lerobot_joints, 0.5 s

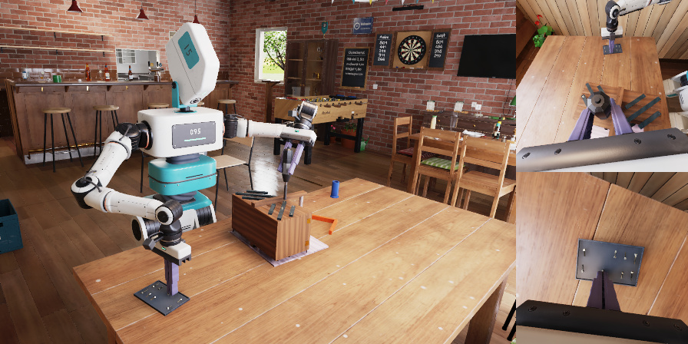R joints 57 45 -62 82 -113 90 110, 515 -311 777, 0 0 -100, -98 -20 0, 2. L joints 82 54 -56 97 -73 88 151, 495 180 1075, 14 -56 -82, -97 -26 1, 34. Torso joints 340. Base. Camera 1385 -744 1457, -72 63 -30, 65 76 4
{"right_j1.pos": 56.6, "right_j2.pos": 45.4, "right_j3.pos": -61.9, "right_j4.pos": 82.1, "right_j5.pos": -113.0, "right_j6.pos": 89.7, "right_j7.pos": 109.7, "right_grip.pos": 1, "left_j1.pos": 81.6, "left_j2.pos": 54.3, "left_j3.pos": -55.7, "left_j4.pos": 97.4, "left_j5.pos": -72.8, "left_j6.pos": 87.7, "left_j7.pos": 150.7, "left_grip.pos": 27, "t1.pos": 340.2, "forward.pos": 0.0, "left.pos": 0.0, "turn_left.pos": 0.0}

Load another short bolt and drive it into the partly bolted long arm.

{"right_j1.pos": 58.5, "right_j2.pos": 48.2, "right_j3.pos": -59.1, "right_j4.pos": 87.9, "right_j5.pos": -108.3, "right_j6.pos": 91.1, "right_j7.pos": 103.6, "right_grip.pos": 0, "left_j1.pos": 80.6, "left_j2.pos": 54.7, "left_j3.pos": -55.9, "left_j4.pos": 98.0, "left_j5.pos": -73.2, "left_j6.pos": 86.8, "left_j7.pos": 150.4, "left_grip.pos": 19, "t1.pos": 340.4, "forward.pos": -0.1, "left.pos": 0.0, "turn_left.pos": 0.0}
